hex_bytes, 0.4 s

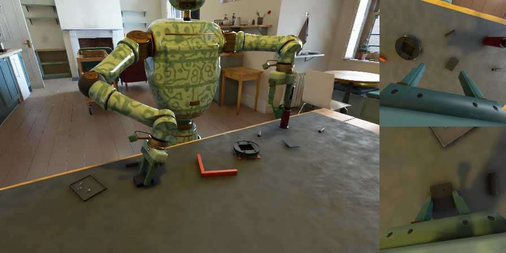R -163 474 613, -37 91 -21, -50 0 86, 46. L 382 279 886, -1 100 0, 89 1 45, 83. Base. Camera 1252, 0 41 91, 100 1 0

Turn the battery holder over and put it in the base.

80E7F4604800800800AA97F466581EA0677AA8A517800800800
